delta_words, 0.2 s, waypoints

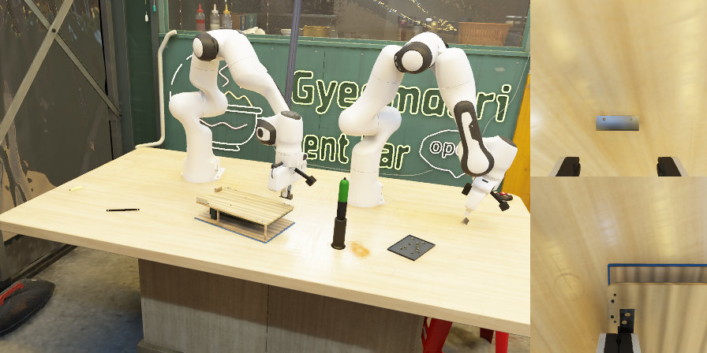R 96 601 1483, 0 100 0, -55 0 -83, 1. L 778 659 1525, -21 97 15, -57 0 -82, 64. Camera 717, 1 34 94, 100 -3 0

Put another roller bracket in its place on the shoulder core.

R down 2 near 1 tipaway 0 open 4 L right 0
